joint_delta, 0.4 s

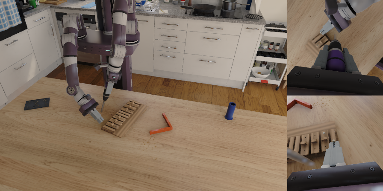R joints -22 77 20 49 99 37 42, 568 159 59, 25 74 -62, 95 -31 2, 2. L joints 9 24 33 84 30 38 83, 495 191 222, 12 -29 -95, -90 -44 2, 36. Torso joints 765. Base. Camera 1396 602 876, -79 -19 -58, -23 97 0

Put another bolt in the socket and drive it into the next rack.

R559367539647327488464498 L521390626567766509204490 B500500500
